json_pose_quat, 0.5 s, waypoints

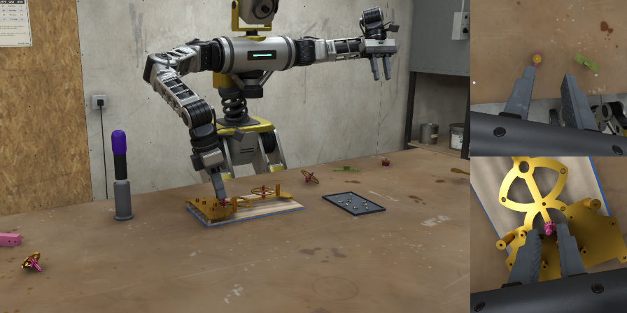R 550 -390 53, 6 25 -97, 97 -24 0, 19. L 398 288 296, 41 -11 -91, -26 -96 0, 30. Base. Camera 1587 -911 450, -85 46 -25, 48 88 -1
{"right": {"position": [0.550, -0.390, 0.053], "rotation": [0.082, -0.781, -0.610, -0.103], "gripper": 0.019}, "left": {"position": [0.398, 0.288, 0.296], "rotation": [0.029, 0.968, -0.129, 0.215], "gripper": 0.030}, "base": [0.000, 0.000, 0.000]}

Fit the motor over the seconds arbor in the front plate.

{"right": {"position": [0.551, -0.391, 0.064], "rotation": [0.083, -0.782, -0.610, -0.103], "gripper": 0.010}}
